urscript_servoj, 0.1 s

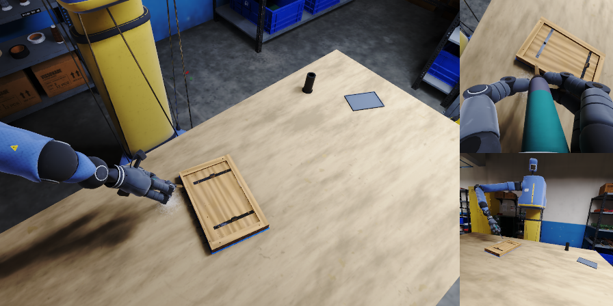R joints 69 57 -109 106 -32 6 117, 606 -210 131, 0 59 -81, 97 19 14, 19, tips 0 -21 157, 15 20 159, -15 21 158. Torso joints 947. Base. Camera 1115 -348 954, -47 37 -80, 61 79 1
servoj([1.1990, 1.0033, -1.8999, 1.8536, -0.5662, 0.0992, 2.0435])
rq_move(223)
set_thumb([0.000, -0.021, 0.157])
set_index([0.015, 0.020, 0.159])
set_middle([-0.015, 0.021, 0.158])
set_torso([0.947])
set_base([0.000, 0.000, 0.0000])

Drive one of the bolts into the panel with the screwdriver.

servoj([1.3243, 0.8719, -1.9311, 1.8171, -0.7570, 0.0272, 2.0508])
rq_move(247)
set_thumb([0.000, -0.007, 0.148])
set_index([0.015, 0.009, 0.154])
set_middle([-0.015, 0.009, 0.153])
set_torso([0.946])
set_base([0.000, 0.000, 0.0001])
